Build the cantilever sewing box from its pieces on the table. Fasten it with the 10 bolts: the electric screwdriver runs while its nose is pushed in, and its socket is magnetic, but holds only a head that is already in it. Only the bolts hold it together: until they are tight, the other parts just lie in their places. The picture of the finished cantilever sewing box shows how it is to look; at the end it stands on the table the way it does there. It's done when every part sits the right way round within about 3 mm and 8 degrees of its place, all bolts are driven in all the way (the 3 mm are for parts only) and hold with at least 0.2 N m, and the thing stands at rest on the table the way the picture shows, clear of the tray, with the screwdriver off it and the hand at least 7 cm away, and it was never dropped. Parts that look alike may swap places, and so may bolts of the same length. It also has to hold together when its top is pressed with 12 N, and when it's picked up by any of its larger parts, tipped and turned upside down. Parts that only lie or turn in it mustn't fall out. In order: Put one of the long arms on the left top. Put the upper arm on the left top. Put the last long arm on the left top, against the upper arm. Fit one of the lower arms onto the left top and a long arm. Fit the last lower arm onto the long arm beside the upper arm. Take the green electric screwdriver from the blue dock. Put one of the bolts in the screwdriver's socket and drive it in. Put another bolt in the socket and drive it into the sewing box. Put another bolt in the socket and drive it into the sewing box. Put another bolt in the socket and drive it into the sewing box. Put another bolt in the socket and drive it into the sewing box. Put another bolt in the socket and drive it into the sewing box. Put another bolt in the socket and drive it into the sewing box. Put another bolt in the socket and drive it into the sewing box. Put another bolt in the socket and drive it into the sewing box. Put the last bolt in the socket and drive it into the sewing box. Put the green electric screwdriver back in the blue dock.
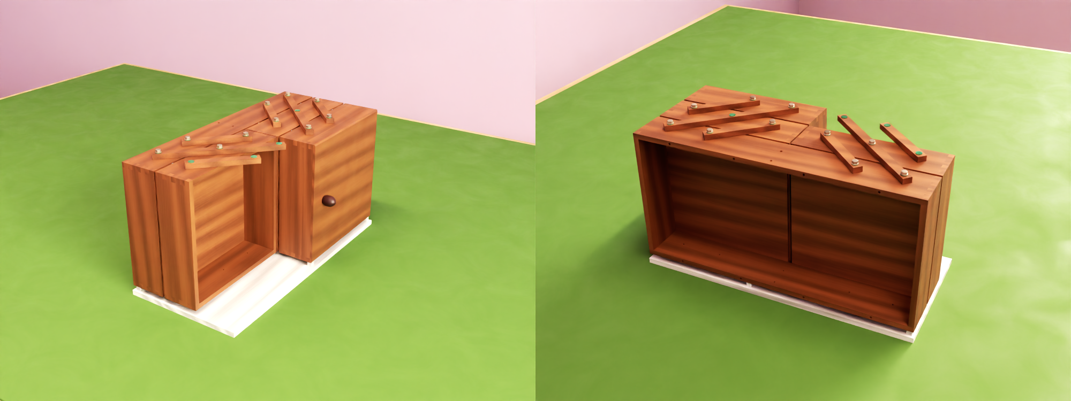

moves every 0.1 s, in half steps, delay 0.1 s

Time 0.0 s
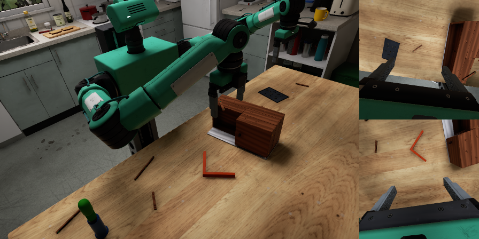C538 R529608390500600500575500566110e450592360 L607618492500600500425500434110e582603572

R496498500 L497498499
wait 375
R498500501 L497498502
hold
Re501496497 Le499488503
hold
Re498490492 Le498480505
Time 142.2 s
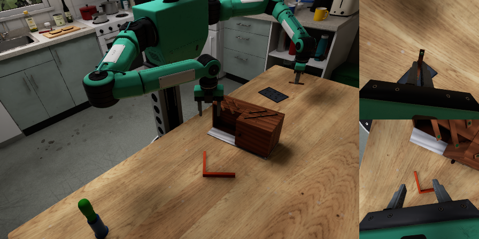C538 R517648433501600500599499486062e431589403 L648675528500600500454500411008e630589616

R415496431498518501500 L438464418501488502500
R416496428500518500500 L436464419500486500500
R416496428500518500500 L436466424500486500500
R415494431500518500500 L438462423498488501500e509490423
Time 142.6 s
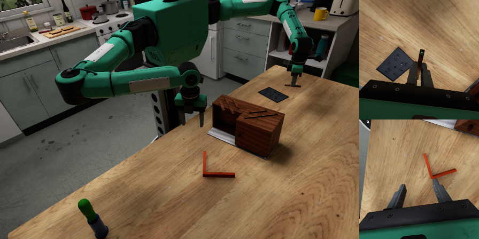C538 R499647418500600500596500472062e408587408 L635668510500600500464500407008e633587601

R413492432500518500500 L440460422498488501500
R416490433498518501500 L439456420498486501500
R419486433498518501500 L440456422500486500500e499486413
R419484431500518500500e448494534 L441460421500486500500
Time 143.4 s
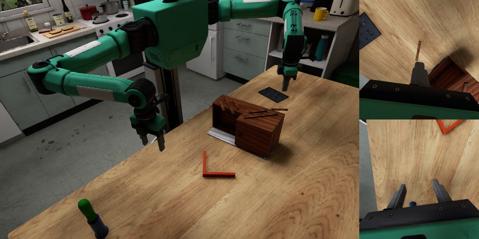C538 R463642386501600500586500449062e379584424 L608651475500600500483500401000e633582567

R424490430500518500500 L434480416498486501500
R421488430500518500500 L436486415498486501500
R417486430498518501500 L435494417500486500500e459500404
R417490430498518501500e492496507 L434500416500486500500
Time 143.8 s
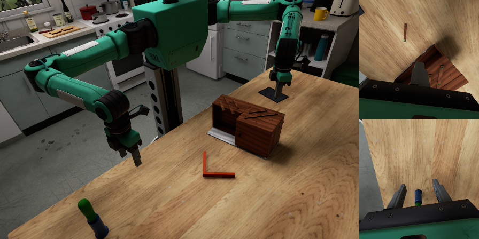C538 R446641370500600501578500437062e373584428 L594648456499600500493500400000e627581546

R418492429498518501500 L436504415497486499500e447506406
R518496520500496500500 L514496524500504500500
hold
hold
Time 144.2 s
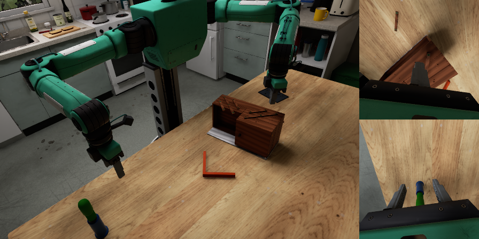C538 R441641365501600501576500435062e372582430 L589647450500600501497501400000e621581534

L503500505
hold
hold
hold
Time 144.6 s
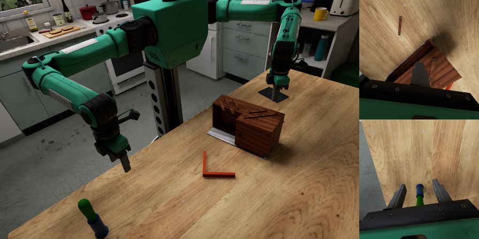C538 R441640366500600501576500435062e372582430 L590647451500600501496501400000e623581538

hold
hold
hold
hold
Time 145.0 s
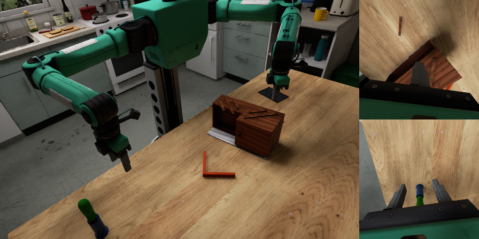C538 R442639367500600500576500435062e372582430 L590647452500600500496500400000e623581538

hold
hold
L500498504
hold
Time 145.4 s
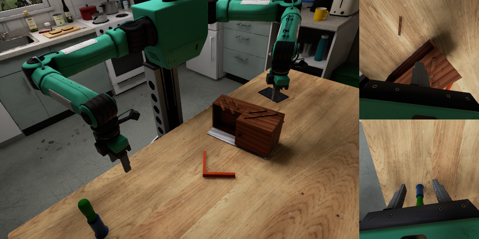C538 R441640367500600500576500435062e372582430 L590647452500600501496501400000e623581538

hold
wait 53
L504498507500500500530
L508498514
L518506527
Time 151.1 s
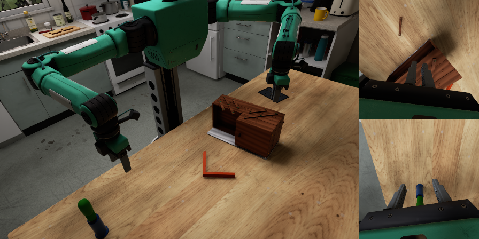C538 R441640367500600500576500435062e372582430 L590647452500600501496501400023e623581539

L528522542
L534542552e520514544
Re504498495 L539560556
L538570554499500498500
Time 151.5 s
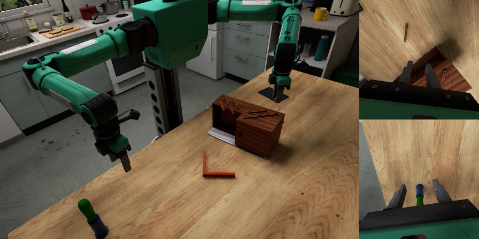C538 R441640367500600500576500435062e372583430 L597654461500600500496500400030e627583546

L536578551499502498500
L533584550
L531578547
L524572539
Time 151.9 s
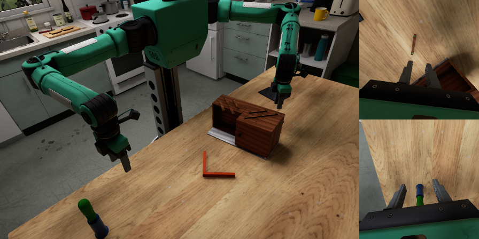C538 R441640367500600500576500435062e372582430 L604671471500600500495500400030e630589556

L519562526
L511548512
L505532504
L501516502
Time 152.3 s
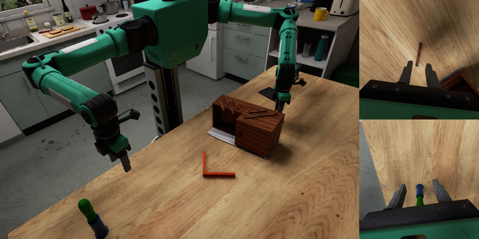C538 R441640367500600500576500435062e372582430 L608684476500600500495500400030e631596560

L499506503
hold
hold
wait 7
L499500503500500500496
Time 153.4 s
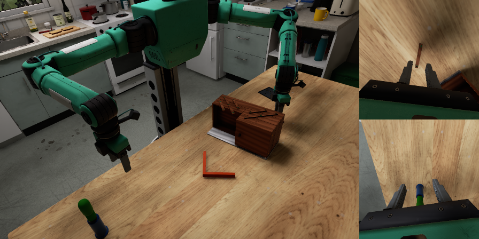C538 R441640367500600500576500435062e372582429 L608685476500600500495500400030e630598560

L499506503
L499516503
L502530503e495512491
L503544505
